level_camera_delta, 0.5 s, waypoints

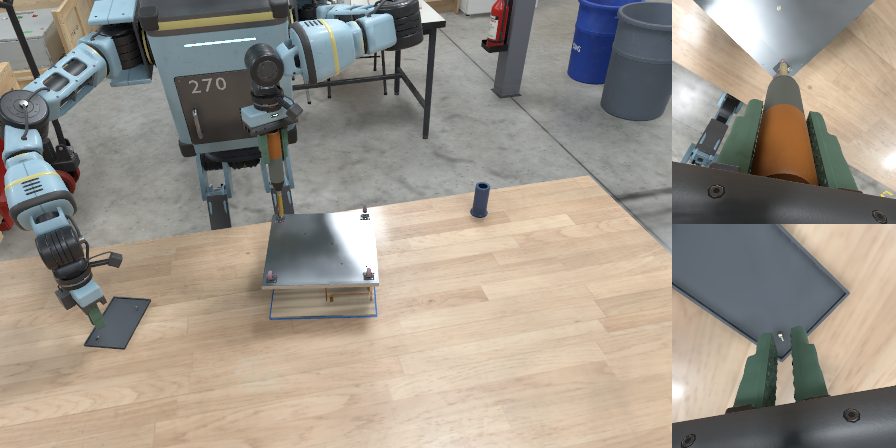R -559 871 784, 4 100 -3, 72 -5 -69, 13. L -163 617 1039, -1 100 0, -84 -1 -54, 34. Base. Camera 927, -2 62 78, 100 4 0

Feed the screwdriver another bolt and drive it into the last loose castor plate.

R485525490503488506500 L500506500500500500467 B500500500
